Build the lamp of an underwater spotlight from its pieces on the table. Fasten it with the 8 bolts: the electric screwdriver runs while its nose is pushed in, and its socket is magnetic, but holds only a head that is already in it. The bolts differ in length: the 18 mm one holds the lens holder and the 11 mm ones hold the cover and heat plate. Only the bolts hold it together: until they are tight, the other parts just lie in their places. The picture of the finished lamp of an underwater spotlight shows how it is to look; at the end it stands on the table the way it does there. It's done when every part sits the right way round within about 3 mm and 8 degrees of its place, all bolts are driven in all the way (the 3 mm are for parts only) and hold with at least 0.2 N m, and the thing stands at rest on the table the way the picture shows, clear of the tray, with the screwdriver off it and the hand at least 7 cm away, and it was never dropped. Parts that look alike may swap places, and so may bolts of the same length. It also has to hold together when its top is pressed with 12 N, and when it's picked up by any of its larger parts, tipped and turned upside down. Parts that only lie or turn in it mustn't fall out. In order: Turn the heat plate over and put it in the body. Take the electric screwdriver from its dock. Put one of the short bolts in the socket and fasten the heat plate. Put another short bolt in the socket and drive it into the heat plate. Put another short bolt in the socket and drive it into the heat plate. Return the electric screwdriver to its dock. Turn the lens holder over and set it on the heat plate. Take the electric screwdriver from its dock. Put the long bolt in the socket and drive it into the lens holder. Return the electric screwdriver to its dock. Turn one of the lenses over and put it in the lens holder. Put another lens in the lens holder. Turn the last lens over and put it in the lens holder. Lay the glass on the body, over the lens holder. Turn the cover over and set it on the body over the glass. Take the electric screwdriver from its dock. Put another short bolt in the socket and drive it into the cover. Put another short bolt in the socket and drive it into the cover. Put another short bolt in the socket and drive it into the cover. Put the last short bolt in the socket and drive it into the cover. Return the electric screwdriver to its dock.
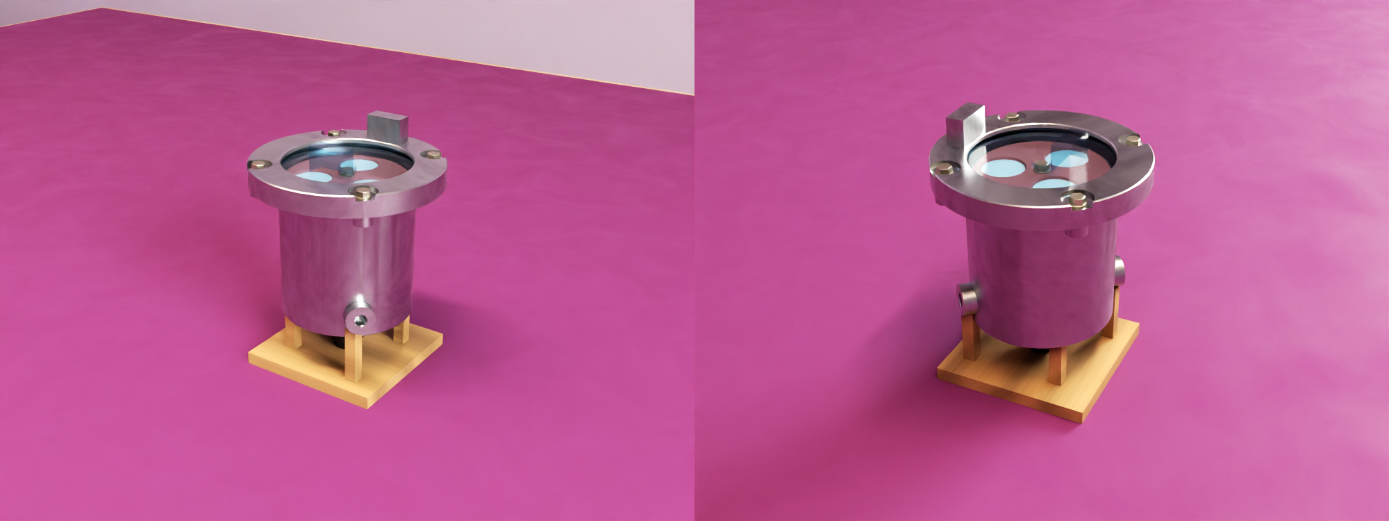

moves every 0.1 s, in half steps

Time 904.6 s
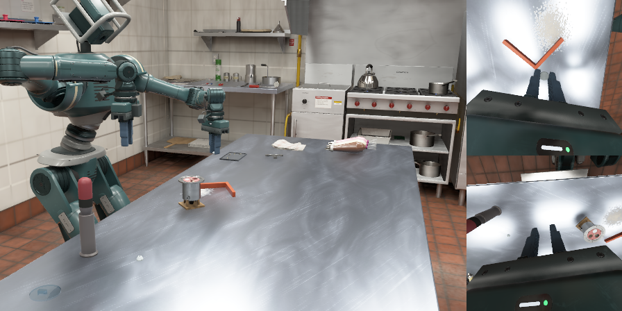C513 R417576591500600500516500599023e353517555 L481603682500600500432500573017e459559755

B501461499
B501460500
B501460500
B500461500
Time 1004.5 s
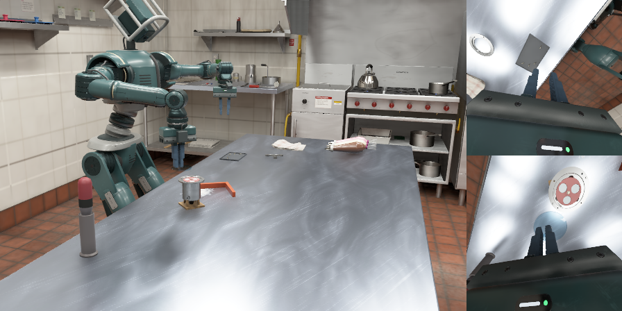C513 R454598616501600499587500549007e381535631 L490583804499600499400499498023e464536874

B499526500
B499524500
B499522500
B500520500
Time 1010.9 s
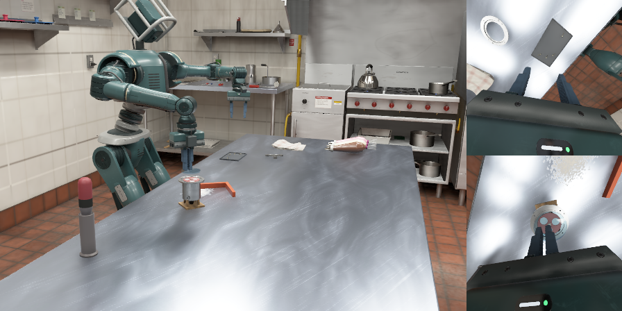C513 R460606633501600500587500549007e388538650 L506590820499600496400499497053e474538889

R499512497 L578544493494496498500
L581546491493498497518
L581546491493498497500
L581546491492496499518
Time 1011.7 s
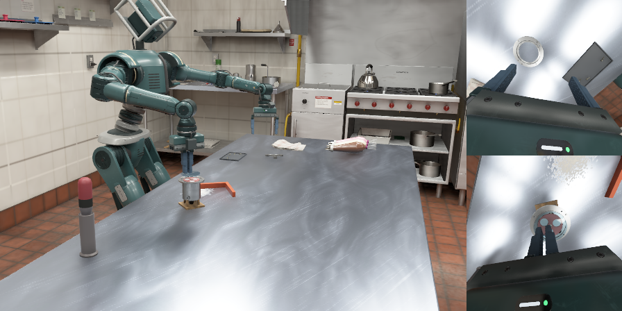C513 R459608633501600500587500550007e388538650 L539609816500599487400499491106e484548874

L554550494
L536550495498500499500
L519552497498500499500
L506554496
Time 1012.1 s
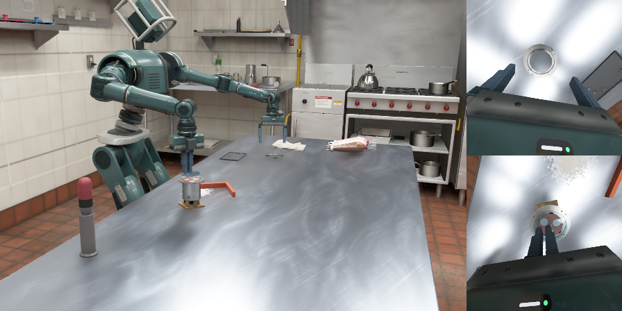C513 R459608633501600500587499549007e388538650 L550621815501599484401499490110e487552865

L501546498
L500536500
L500518500
hold
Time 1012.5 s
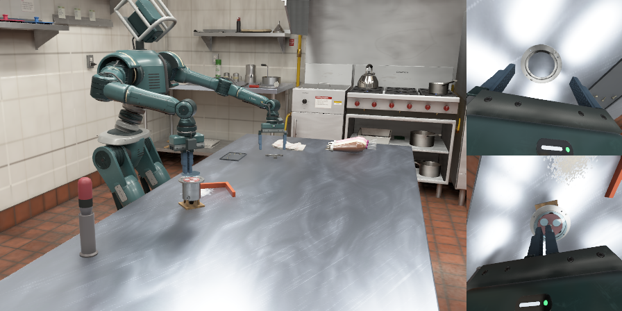C513 R459608633501600500587499549007e388538650 L550629815501599483401499490110e487556863

hold
hold
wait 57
R501504498
R503508497
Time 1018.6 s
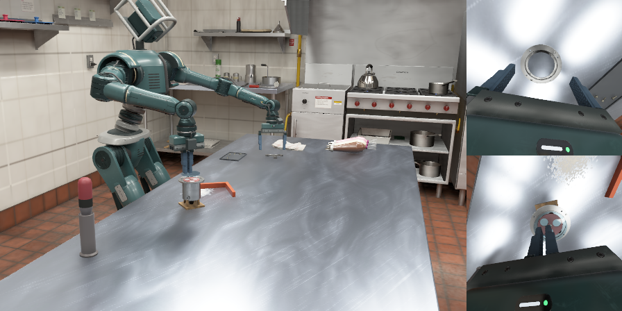C513 R459608633501600500587499549007e388538650 L550629815501599483401500490110e487556863

R504510495500502500500
R504510495
R503510497
R503510499
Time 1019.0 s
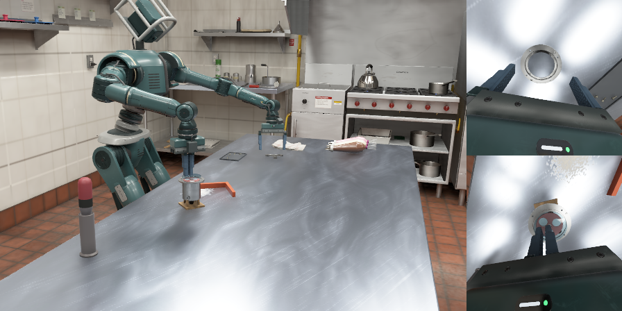C513 R460611632501600500587499549007e389539650 L550629815501599483401500490110e487556863

R500508500
hold
R500504500
R500504500
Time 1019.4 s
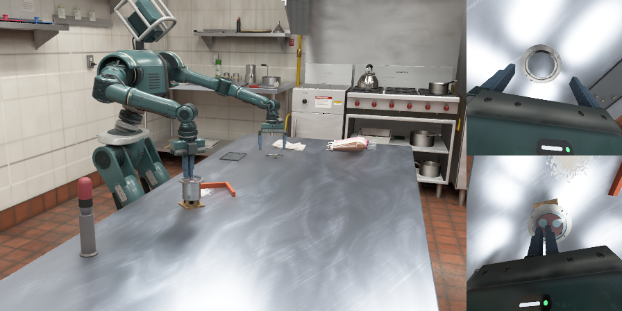C513 R460612632501600499587500549007e389539650 L550629815501599483401500490110e487556863

R500504500
R500504500
R500504500
R500506500
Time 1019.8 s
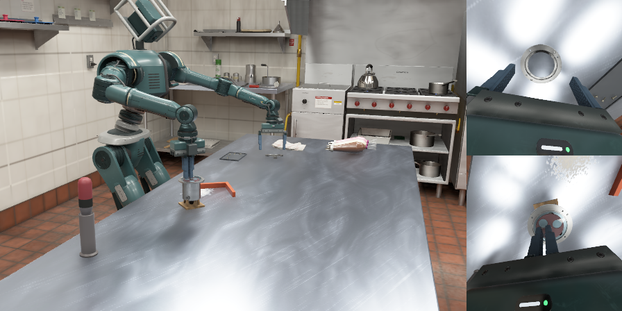C513 R460613632501600500587499549007e389540650 L550629815501599483401500490110e487556863

R499506502
R500500500
hold
hold
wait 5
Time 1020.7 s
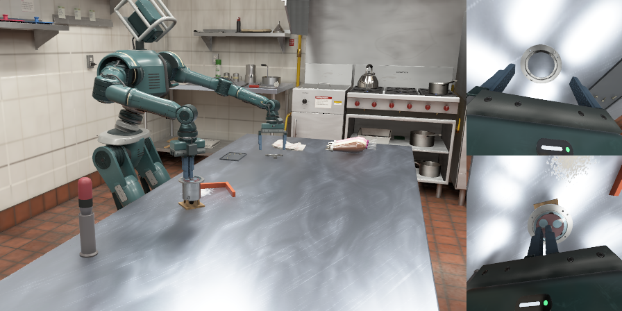C513 R460613632501600499587500549007e389540650 L550629815501599483401500490110e487556863

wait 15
R500500500500500500515
R500500500500500500513
hold
hold
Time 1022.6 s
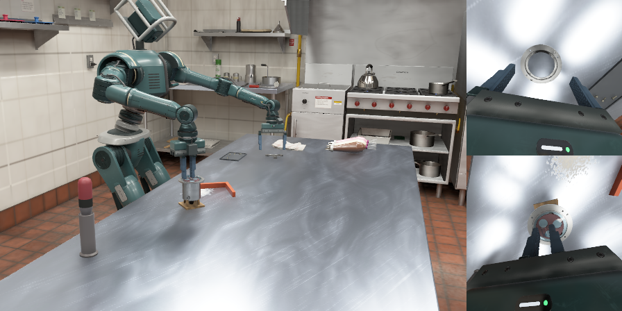C513 R460613632501600499587500549020e389540650 L550629815501599483401500490110e487556863

hold
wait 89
R500490500
R500472500
R502456512505494498500
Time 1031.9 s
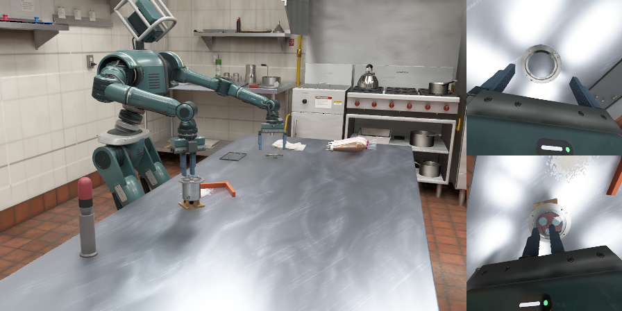C513 R460610632501600499587499549020e389539650 L550629815501599483401499490110e487556863

R503450531515486495500
R503460562529472488505
R503478594541458478500
R501490615549448470500
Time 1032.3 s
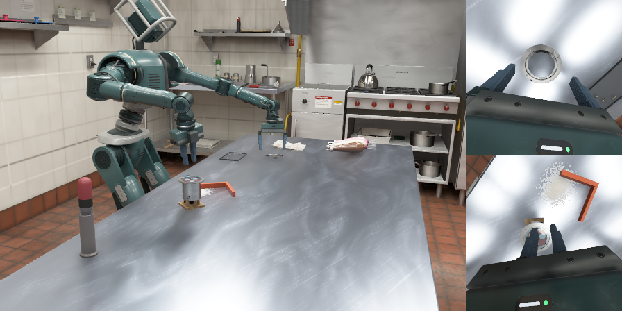C513 R461602647510597524572477565025e384538650 L550629815501599483401499490110e487556863

R502494624552446462500
R500492625551448458500
R498492624550452451500
R496488623548456446500
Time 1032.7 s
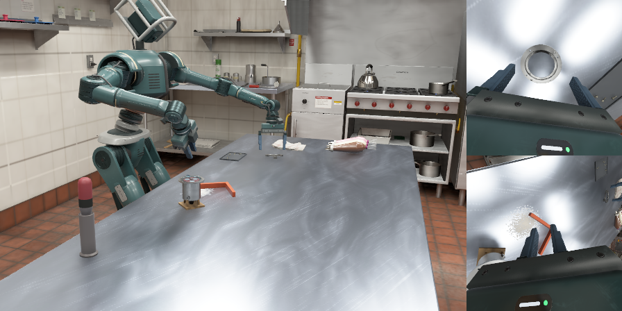C513 R461600673522576561532435569025e377540650 L550629815501599483401499490110e487556863

R497484620546460443500
R500482618546464439504
R500482618544470434500
R499482616543476431500e505528504
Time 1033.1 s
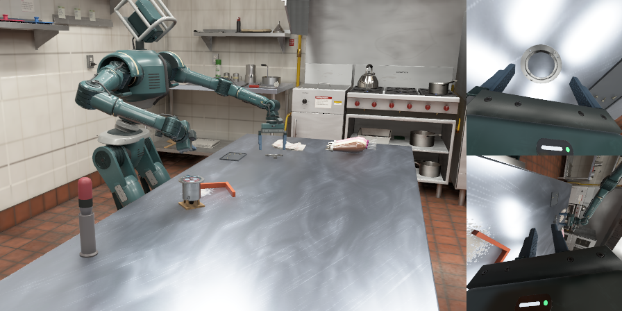C513 R461597698529541587481414547029e375545651 L550629815501599483401499490110e487556863

R498482613541482430500
R500484608539488434500
R503488594530494445500
R508490583521496463500
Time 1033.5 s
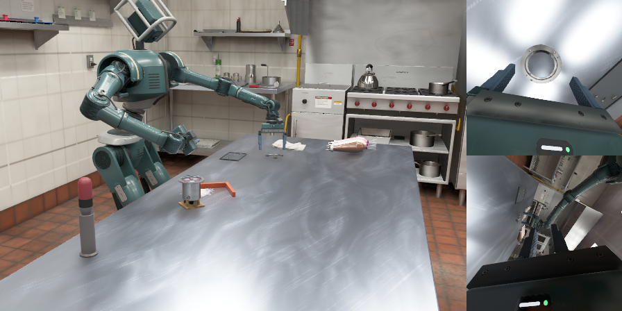C513 R461593720531504595442422523029e378554653 L550629815501599483401499490110e487556863

R514494572509498482500
R515498560
R513500542
R507502525
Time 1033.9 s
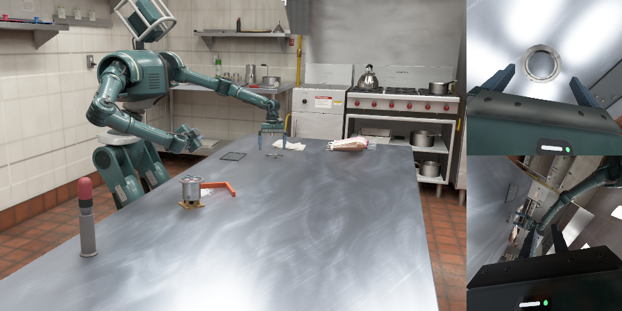C513 R464593731531500595438424520029e383560655 L550629815501599483401500490110e487556863

hold
R499500502
hold
hold
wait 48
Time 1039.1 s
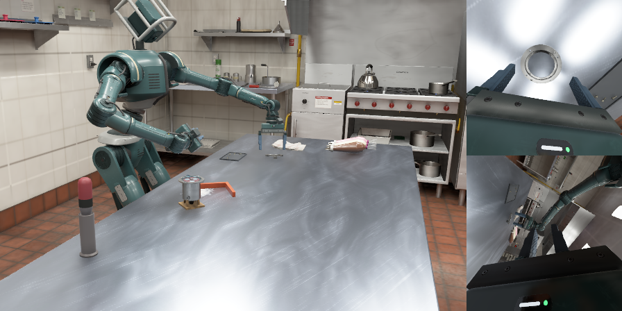C513 R464593732531501595439424520029e383560655 L550629815501599483401500490110e487556863

L503504499500500500496
L507514494
L510524491500500500497
L513528490
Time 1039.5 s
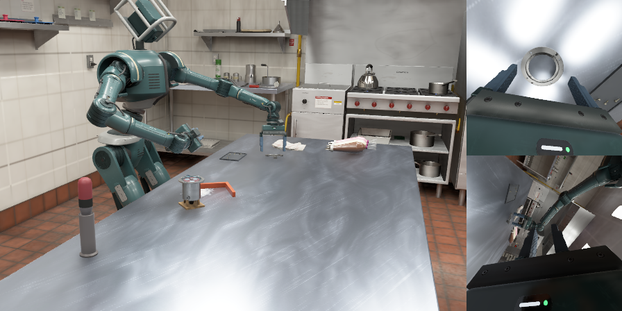C513 R464593732531501595439424520029e383560655 L551631814501599483401499490103e488557861

L510526491
L505522493
L501514498
hold
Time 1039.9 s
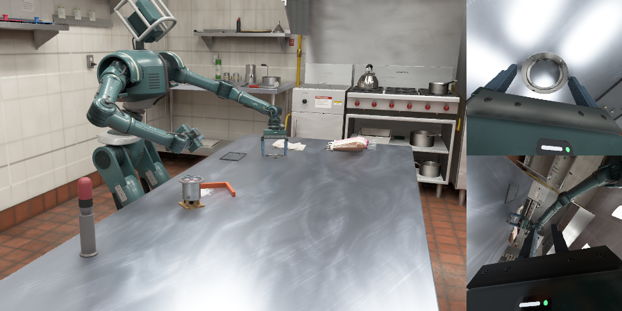C513 R464593732531501595439424520029e383560655 L552636812501599483401499490103e488559857

L500502500
L501500498500500500493
hold
hold
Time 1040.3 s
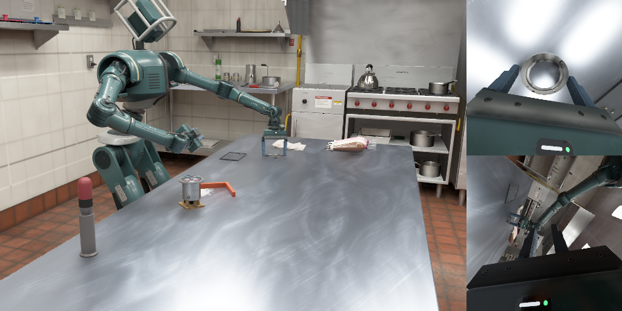C513 R464593732531501595439424520029e383560655 L552636812501599483401499490096e488559856

L499500502500500500493
hold
L500500500500500500493
L500500500
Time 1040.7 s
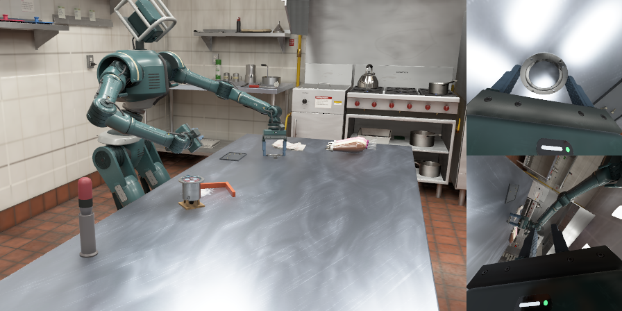C513 R464593732531501595439424520029e383560655 L552636812501599483401499490090e488559857

hold
L500500500500500500504
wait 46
R504498501 L500496500
R514490512 L500480500
R525478525 L498460499
R534470539 L488438491496504500500
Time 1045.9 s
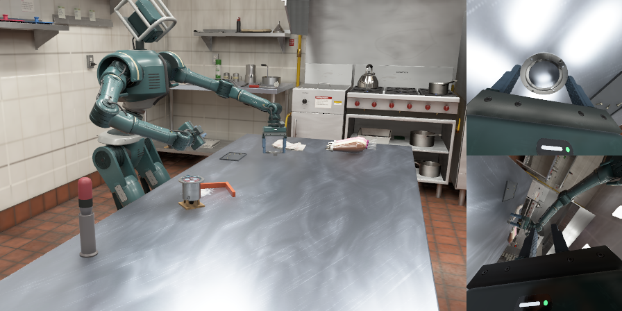C513 R467590735531501595439424520029e385561655 L552631812501599483400499490090e488558858

R538470550 L474426479487510501500
R533480558 L451438457473522504500
R524492559e540512512 L429456439458534507500
R516498545 L416466430451538504500
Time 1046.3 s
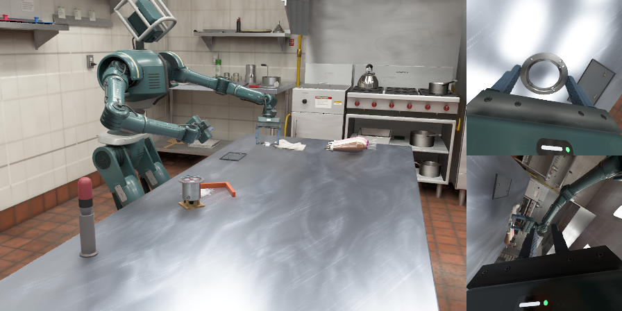C513 R474587747531501595438424520029e394564657 L540619802494592462400497509090e485555868

R512500529 L414466429448538501500
R506500513 L412466428447536498500
L417464428446534496500
L417460428445532493500
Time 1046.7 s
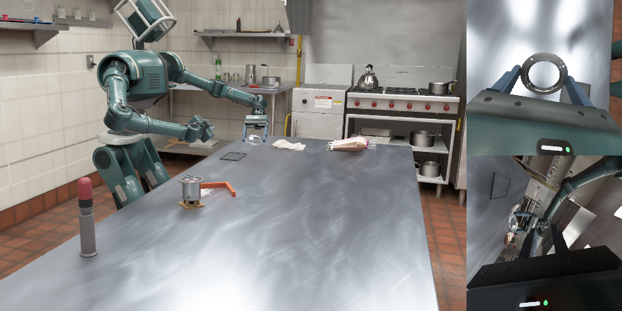C513 R475586750531501595438424520029e397565659 L523611788483573433406508533090e479560876

R500500500 L418458431444530490500
L413458431442526488500
L413460433443522486500
L413460433441520485500
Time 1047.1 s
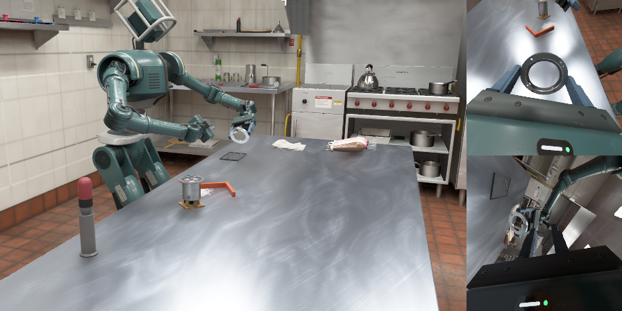C513 R475586750531501595438424520029e397565659 L504602774475543413415533541090e472568879

L415460434440518483500
L419460438440514483500
L424462442445512482500
L434468445454508486500
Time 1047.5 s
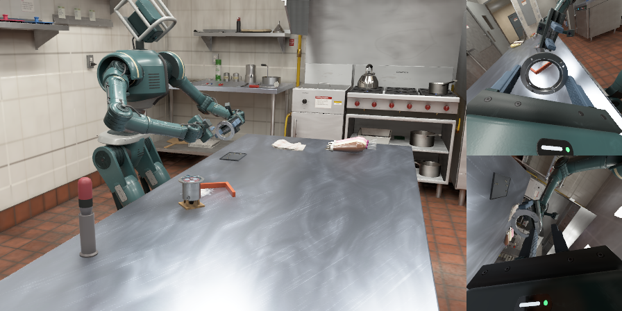C513 R475586750531501595438424520029e397565659 L488594761469509405424558530090e463581876

L447474449466504488500e476544469
L467486459
L483496472494500498500
L494500487
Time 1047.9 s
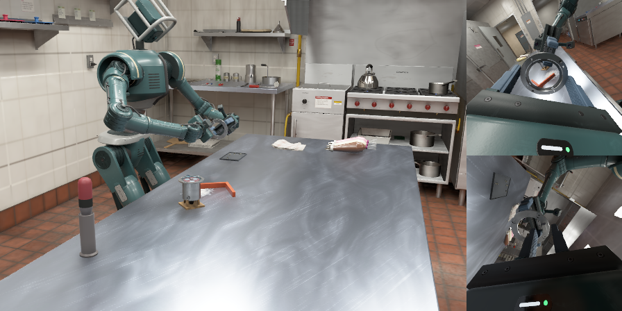C513 R475586750531501595438424520029e397565659 L482592754469499405427564523090e461588870

hold
hold
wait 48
R500500500500500500492
R505500509
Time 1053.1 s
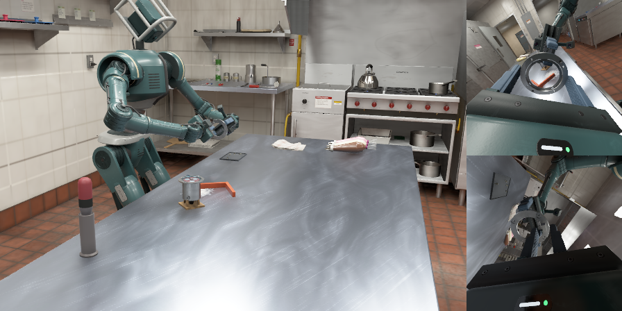C513 R475586750531501595438424520025e397565659 L482592753469499405427564523090e461588870

R512498518
R514496525
R509498525
R506500517
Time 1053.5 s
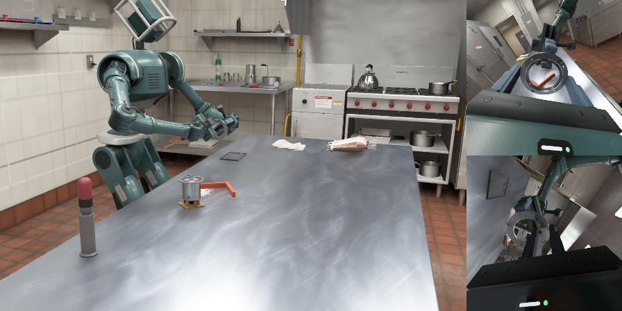C513 R477586754531501595439424520021e400566660 L482592753469499405427564523090e461588870

hold
hold
R500500500500500500479
hold
hold
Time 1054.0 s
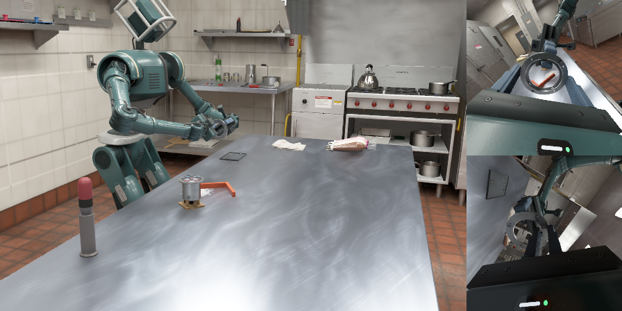C513 R478586755531501595438424520015e401567661 L482592753469499405427564523090e461588870

hold
R500500500
hold
hold
hold
hold
hold
hold
R500500500
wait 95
L500500500500500500516
